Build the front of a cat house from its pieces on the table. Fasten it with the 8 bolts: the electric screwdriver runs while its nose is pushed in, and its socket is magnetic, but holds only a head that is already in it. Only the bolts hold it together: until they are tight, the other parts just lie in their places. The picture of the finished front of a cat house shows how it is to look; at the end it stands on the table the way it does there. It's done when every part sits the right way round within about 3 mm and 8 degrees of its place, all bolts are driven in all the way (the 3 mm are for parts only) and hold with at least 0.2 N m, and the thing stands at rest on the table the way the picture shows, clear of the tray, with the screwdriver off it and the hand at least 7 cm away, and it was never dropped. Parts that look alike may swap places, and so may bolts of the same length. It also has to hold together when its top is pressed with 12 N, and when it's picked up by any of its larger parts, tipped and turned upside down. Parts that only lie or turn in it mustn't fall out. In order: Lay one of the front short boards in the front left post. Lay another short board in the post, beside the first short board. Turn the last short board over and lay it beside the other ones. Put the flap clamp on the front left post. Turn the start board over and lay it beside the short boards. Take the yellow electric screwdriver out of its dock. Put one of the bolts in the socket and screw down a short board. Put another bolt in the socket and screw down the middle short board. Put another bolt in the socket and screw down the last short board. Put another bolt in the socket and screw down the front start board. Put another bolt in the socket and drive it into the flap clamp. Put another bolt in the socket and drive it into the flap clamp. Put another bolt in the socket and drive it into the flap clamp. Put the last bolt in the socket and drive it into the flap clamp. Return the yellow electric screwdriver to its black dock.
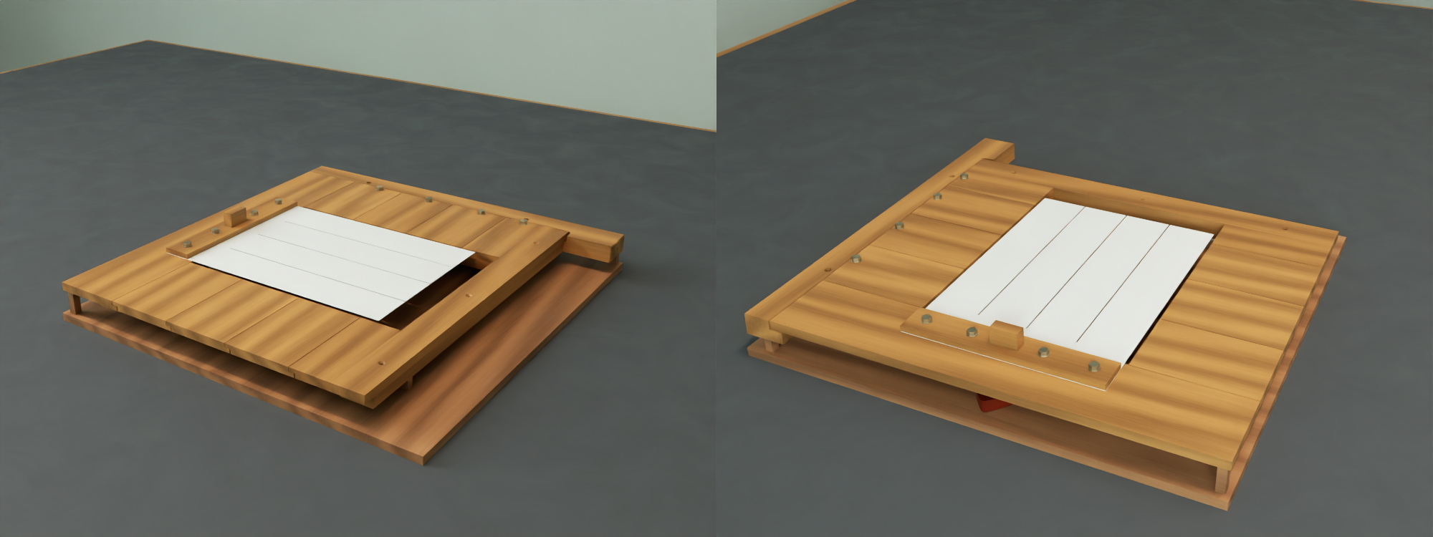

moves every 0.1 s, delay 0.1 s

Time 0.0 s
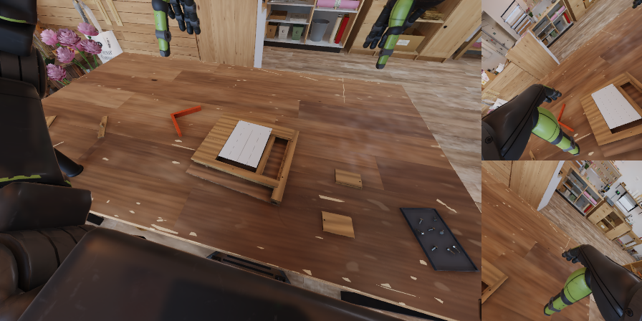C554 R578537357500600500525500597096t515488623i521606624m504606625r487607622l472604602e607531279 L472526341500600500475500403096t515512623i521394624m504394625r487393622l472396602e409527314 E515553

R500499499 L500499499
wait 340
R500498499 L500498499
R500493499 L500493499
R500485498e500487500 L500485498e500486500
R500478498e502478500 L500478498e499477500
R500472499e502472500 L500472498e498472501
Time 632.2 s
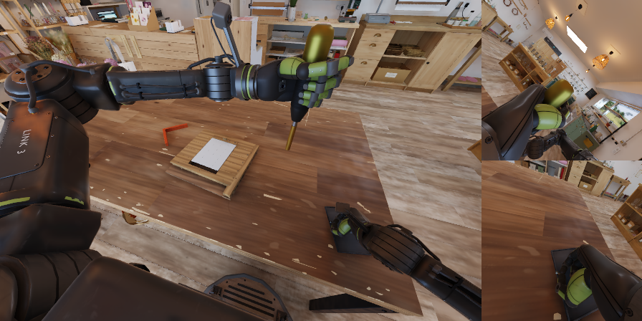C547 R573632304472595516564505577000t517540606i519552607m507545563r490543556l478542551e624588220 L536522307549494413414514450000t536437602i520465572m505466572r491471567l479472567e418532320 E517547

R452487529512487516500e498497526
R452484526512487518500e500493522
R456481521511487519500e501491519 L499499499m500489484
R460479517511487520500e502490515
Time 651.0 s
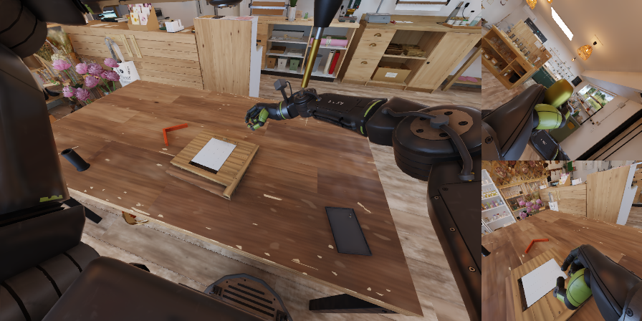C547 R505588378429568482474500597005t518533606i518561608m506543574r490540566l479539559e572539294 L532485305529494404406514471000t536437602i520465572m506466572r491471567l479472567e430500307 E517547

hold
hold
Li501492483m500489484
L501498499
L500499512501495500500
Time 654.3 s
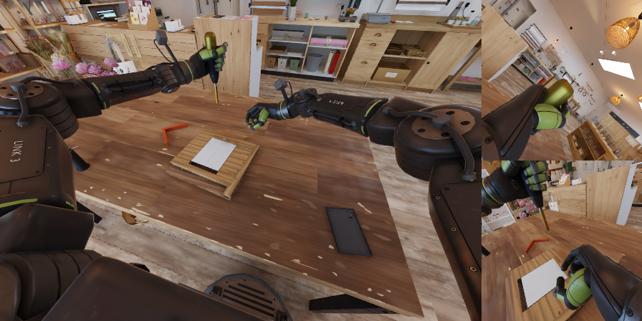C547 R505588378429568482474500597005t518533606i518561608m506543574r490540566l479539559e573538294 L492539404600493499500515401000t536437602i520465572m506466572r491471567l479472567e407540315 E517547

L501543498
L501541498
L501539497
L501536498l499489481
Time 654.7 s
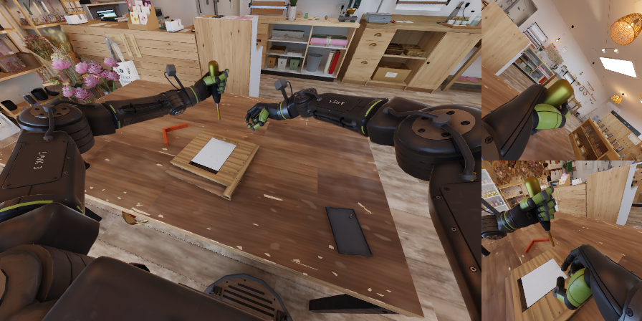C548 R505588377429568482474500597005t518533606i518561608m506543574r490540566l479539559e573538294 L492559404600493499500515401000t536437602i520465572m506466572r491471567l479472567e408551317 E517547

L501532498
L501525498
L501519498
L501513498
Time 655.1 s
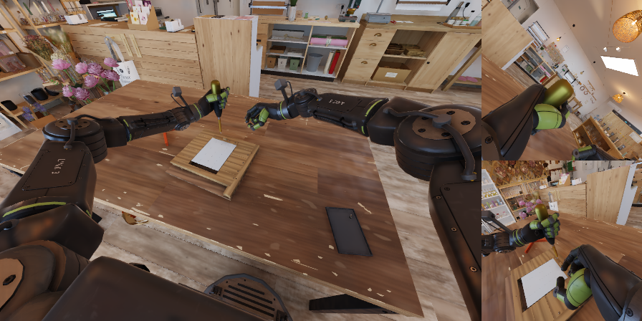C548 R505588377429568482475500597005t518533606i518561608m506543574r490540566l479539559e573538294 L492573404600493499500515401000t536437602i520465572m506466572r491471567l479472567e410559318 E517547

L501507498m499489484
L501502498500500502500
L501500498
hold
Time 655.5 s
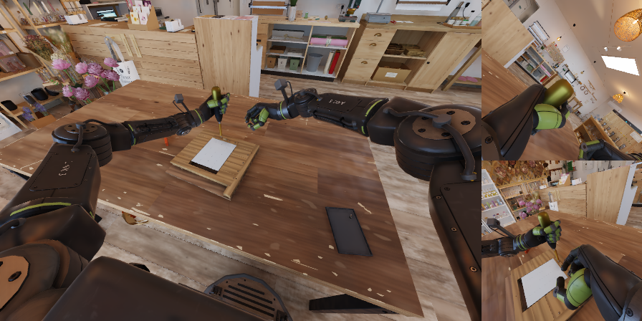C548 R505588377429568482474500597005t518533606i518561608m506543574r490540566l479539559e573538294 L492578404600494499500515401000t536437602i520465572m505466572r491471567l479472567e411561318 E517547

hold
Lm500489484r499485487
Li501492483
hold
L501497498
hold
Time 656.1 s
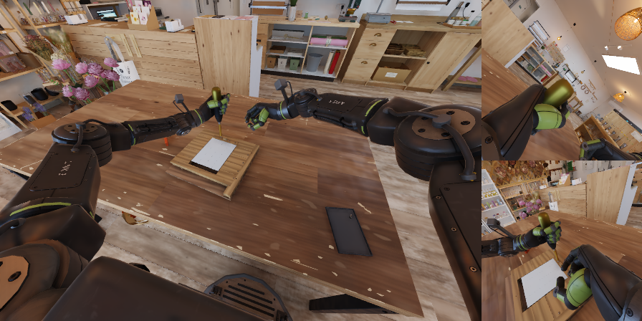C548 R505588377429568482474500597005t518533606i518561608m506543574r490540566l479539559e573538294 L492578404600494499500514401000t536437602i519465572m505466572r492471567l479472567e411561318 E517547

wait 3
Lr498485488
hold
Ll500489480
hold
L500499499
L500501500
L500502500m501489484
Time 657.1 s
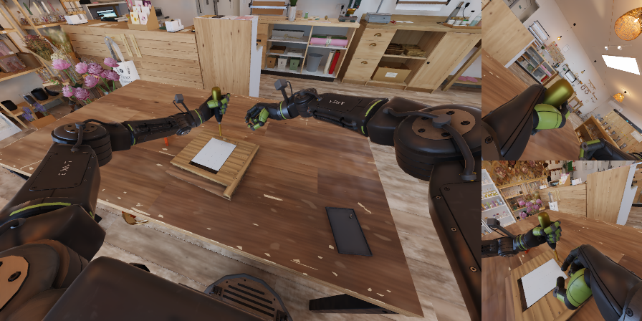C547 R505588377429568482474500597005t518533606i518561608m506543574r490540566l479539559e573538294 L492578404600494499500514401000t536437602i519465572m505466572r491471567l479472567e411561318 E517547

L501501499
L501500499
L501500498
Lm500489484r498486487
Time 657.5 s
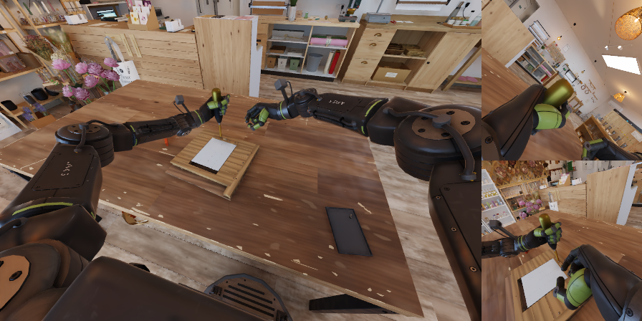C548 R505588377429568482474500597005t518533606i518561608m506543574r490540566l479539559e573538294 L492580405600494499500514401000t536437602i519465572m506466572r491471567l479472567e412562319 E517547

Li502492484
hold
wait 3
L501499499
L501500499
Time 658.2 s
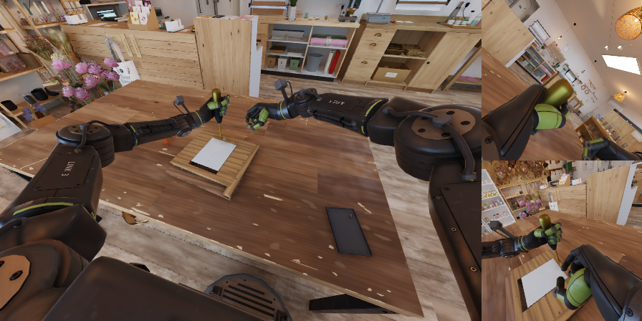C548 R505588377429568482474500597005t518533606i518561608m506543574r490540566l479539559e573538294 L492580405600494499500514401000t536437602i520465572m506466572r491471567l479472567e412562318 E517547

L501501498
L500501498m499489484
L500501498l499489481
L501501498
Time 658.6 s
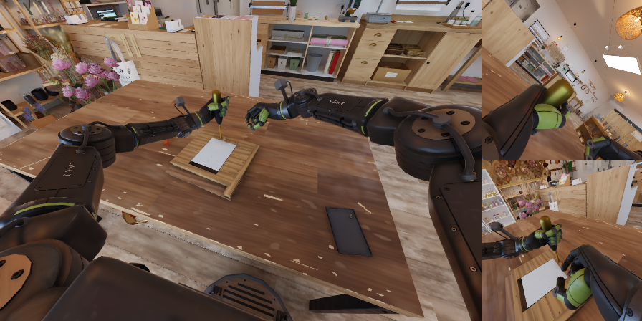C548 R505588378429568482474500597005t518533606i518561608m506543574r490540566l479539559e573538294 L492582405600494499500514401000t536437602i520465572m505466572r491471567l479472567e413563319 E517547

L501502499
L501504499
Lm500489484
L500503499
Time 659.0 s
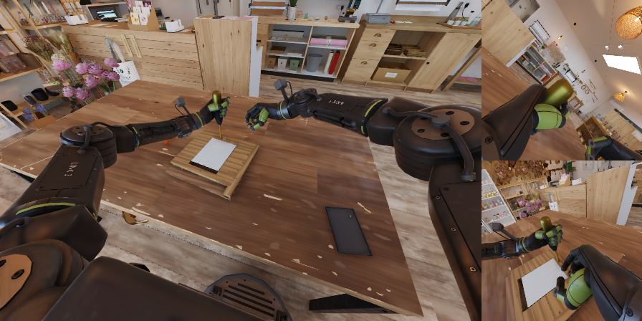C547 R505588378429568482474500597005t518533606i518561608m506543574r490540566l479539559e573538294 L492582405600494499500515401000t536437602i520465572m505466572r491471567l479472567e413563319 E517547

L500503499
hold
hold
hold
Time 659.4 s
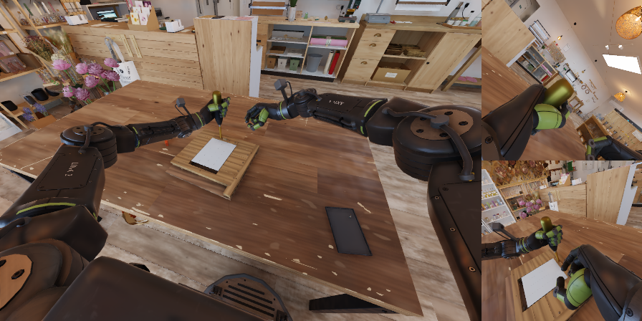C547 R505588378429568482474500597005t518533606i518561608m506543574r490540566l479539559e572539294 L492582405600495499500514401000t536437602i520465572m505466572r491471567l479472567e413563319 E517547

L500503498
hold
hold
hold
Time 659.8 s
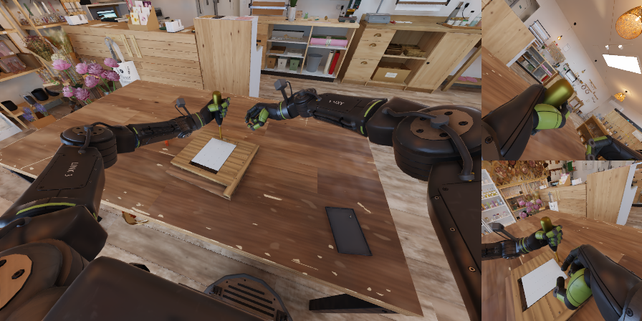C547 R505588378429568482474500597005t518533606i518561608m506543574r490540566l479539559e572538294 L492583405600495499500514401000t536437602i520465572m505466572r491471567l479472567e413563319 E517547

hold
L500503499
hold
hold
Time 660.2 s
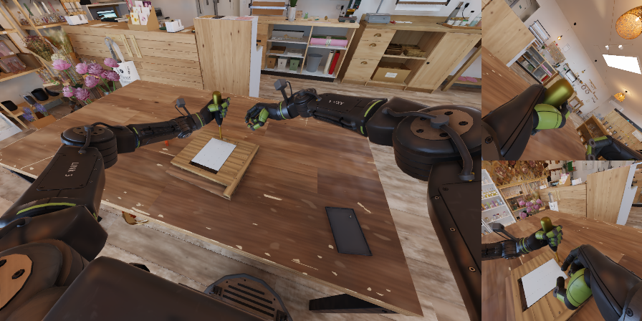C547 R505588378429568482474500597005t518533606i518561608m506543574r490540566l479539559e572538294 L492583405600494499500514401000t536437602i520465572m505466572r491471567l479472567e413563319 E517547

hold
hold
Lm500489484r498485488
L500503498l500489480
